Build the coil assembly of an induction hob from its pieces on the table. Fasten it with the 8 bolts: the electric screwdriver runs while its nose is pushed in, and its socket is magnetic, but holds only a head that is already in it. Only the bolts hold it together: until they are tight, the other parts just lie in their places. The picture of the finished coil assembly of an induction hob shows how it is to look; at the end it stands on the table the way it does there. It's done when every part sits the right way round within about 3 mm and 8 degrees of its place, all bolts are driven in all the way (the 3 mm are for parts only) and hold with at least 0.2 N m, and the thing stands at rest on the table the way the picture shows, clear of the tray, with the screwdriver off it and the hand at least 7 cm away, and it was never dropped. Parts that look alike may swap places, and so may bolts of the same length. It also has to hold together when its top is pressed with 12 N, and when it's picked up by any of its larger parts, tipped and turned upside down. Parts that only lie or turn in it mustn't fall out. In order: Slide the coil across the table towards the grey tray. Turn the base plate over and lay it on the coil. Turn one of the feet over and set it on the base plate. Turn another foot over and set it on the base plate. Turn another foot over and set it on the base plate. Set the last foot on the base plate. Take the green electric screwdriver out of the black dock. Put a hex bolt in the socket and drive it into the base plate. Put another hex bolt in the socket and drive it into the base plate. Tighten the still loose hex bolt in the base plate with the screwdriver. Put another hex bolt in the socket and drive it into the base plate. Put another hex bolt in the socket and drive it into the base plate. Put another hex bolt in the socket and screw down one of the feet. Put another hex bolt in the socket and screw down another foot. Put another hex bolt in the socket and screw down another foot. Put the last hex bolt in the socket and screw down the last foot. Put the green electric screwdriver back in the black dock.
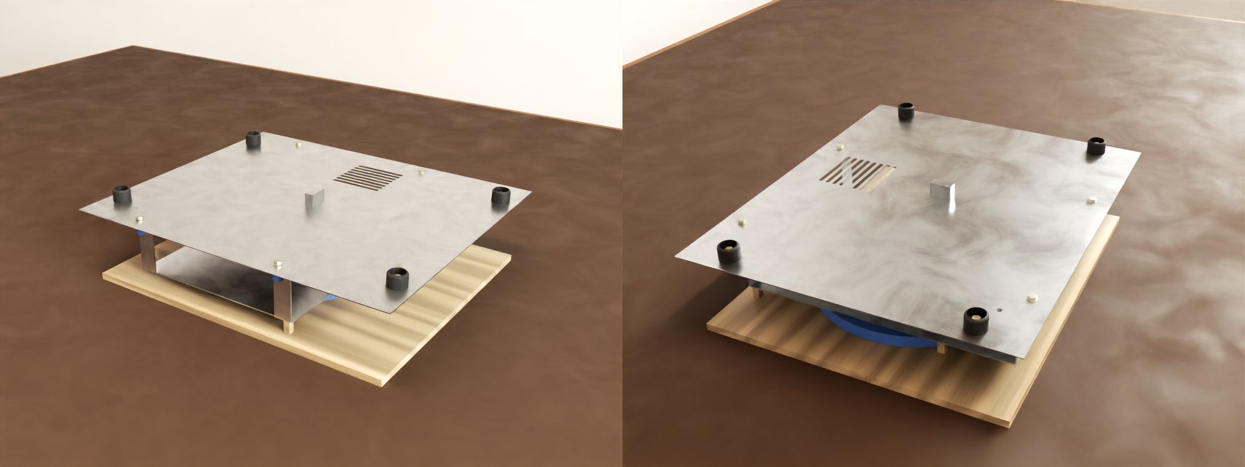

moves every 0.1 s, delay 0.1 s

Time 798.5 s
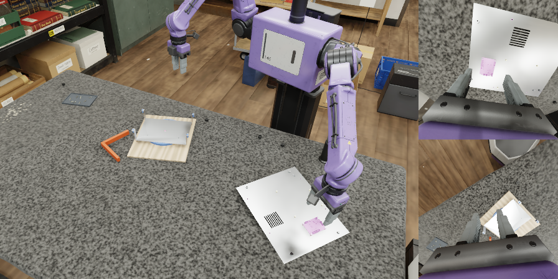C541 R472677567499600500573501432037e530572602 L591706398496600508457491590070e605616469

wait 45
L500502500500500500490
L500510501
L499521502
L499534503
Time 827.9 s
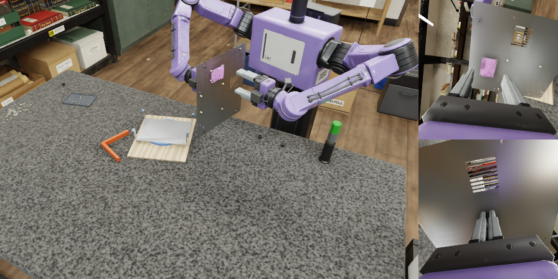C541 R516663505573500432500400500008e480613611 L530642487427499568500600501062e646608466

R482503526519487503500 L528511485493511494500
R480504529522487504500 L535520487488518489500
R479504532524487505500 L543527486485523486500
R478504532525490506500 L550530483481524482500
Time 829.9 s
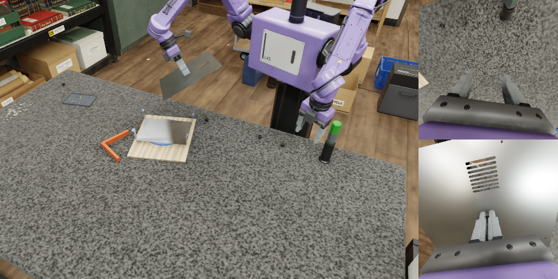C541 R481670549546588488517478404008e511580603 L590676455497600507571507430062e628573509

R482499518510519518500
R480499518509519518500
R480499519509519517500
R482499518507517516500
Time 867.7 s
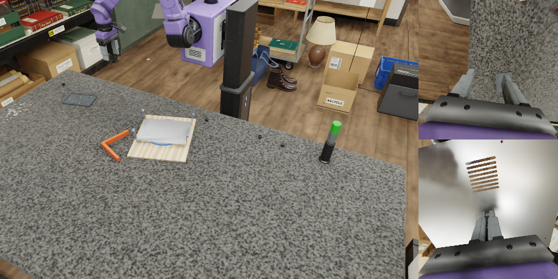C541 R456672750500600500400500496008e503574695 L389677599501600501456501410062e455572584

L502501504500496500500
L504503510500490500500
L508506518500481500500
L510507525500474500500
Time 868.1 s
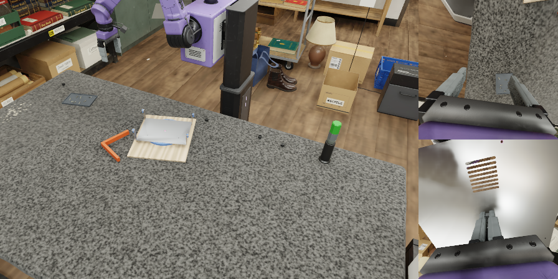C541 R456672750500600500400500496008e503574695 L389678601501600501462501407094e455572586

L512508533500468500500
L513508538500464500500
L515510541500461500500
L516511541500460500500e509506527
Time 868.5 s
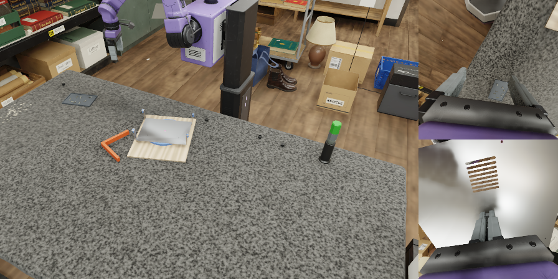C541 R456672750500600500400500496008e503574695 L393681613500600500500500400094e458574597

L517511542500460500500e504505516
L517511542501460500500e500503508
R500498499 L516511541501459500500e498504508
L515510541501460500500e497504509
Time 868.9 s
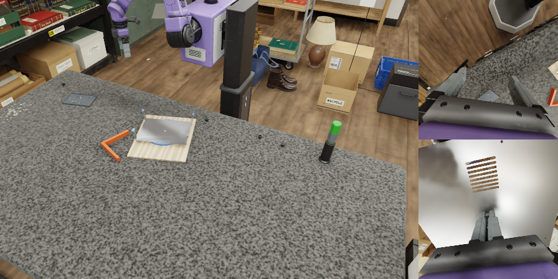C541 R456672750500600500400500496008e503575695 L399685627500600500548500412094e460576605

L515509538500462500500e497504508
L514507534500466500500e497504508
L512507527501473500500e496503505
L509506521501479500500e495502503
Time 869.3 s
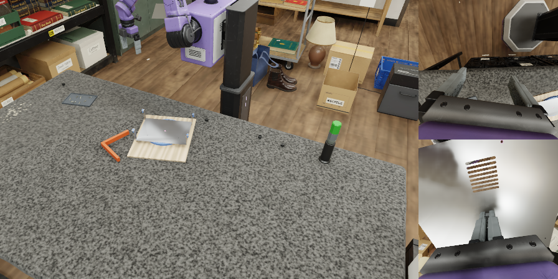C541 R456673750500600500400500496008e503575695 L404688641500600499581499442094e459577609

L506504513501487500500
hold
L501500502
hold
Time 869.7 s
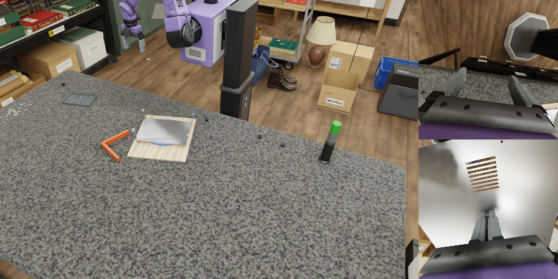C541 R456673750500600500400500496008e503574695 L406689645500600500589500455094e458578610

hold
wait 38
L501500499501500500500
L501500500504500498500e490497488
L501500501507500497500e481496477
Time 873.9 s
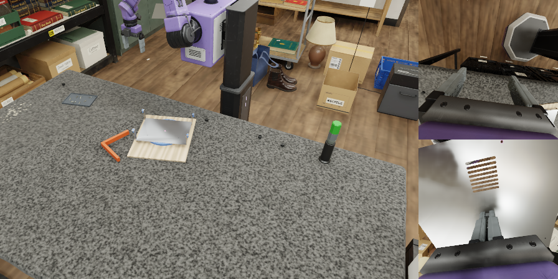C541 R456673750500600500400500496008e503574695 L406689645500600500589500455094e458578610

L501500501510500495500
L501499502513500494500
L501499503516500492500
L502498504517500491500
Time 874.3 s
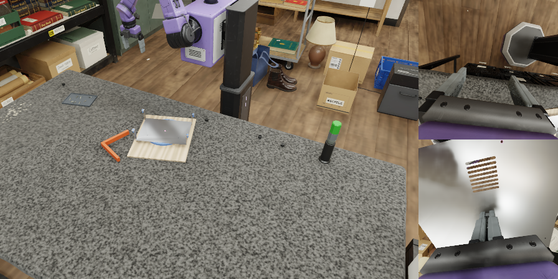C541 R456673750500600500400500496008e503575695 L407689646505599511589500455094e451577601

L502499503518500491500
L502498503517500492500
L502498502516500492500
L501498502513500493500
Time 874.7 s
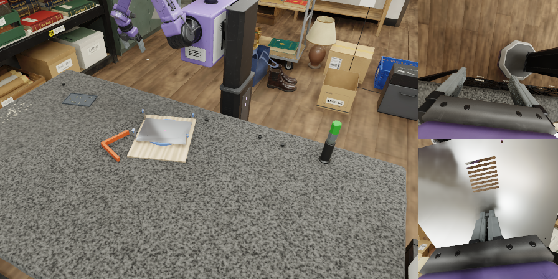C541 R456673750500600500400500496008e503575695 L407689647516594531589500455094e440578587

L501499502510500495500
L501499502507500497500
L501499501
hold
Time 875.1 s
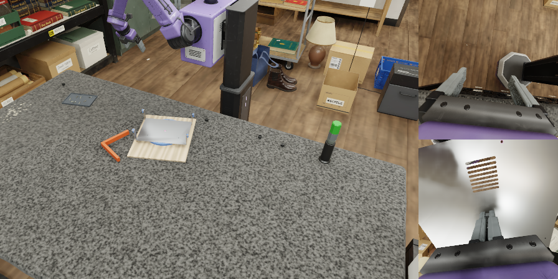C541 R456673750500600500400500496008e503575695 L407688648522587544589500455094e434582578

hold
hold
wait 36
L500499499500502500500
L498498497499507501500
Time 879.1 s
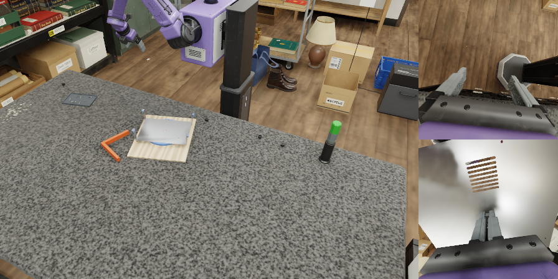C541 R456673750500600500400500496008e503575695 L408688648522587545589500455094e433582577

L496496495498513501500
L493493493497521503500
L490491491497527504500
L488489490496532505500e490507505
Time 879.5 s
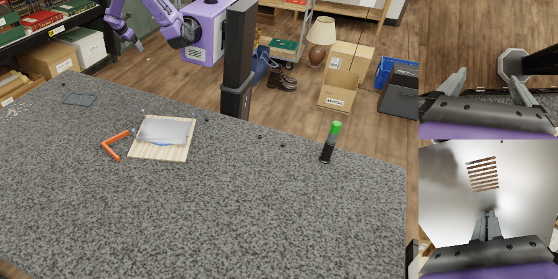C541 R456673750500600500400500496008e503575695 L406687647528588538580501440094e433583578

L486489488496535505500
L486489487495537505500
L485489487496538505500
L485488487497538506500
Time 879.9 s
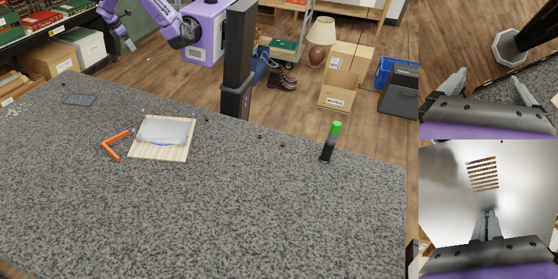C541 R456673750500600500400500496008e503574695 L401683643535592520547501412094e429585580

L485488487498538507500
L484488486499538507500
L484489487500538507500
L483490487500538507500
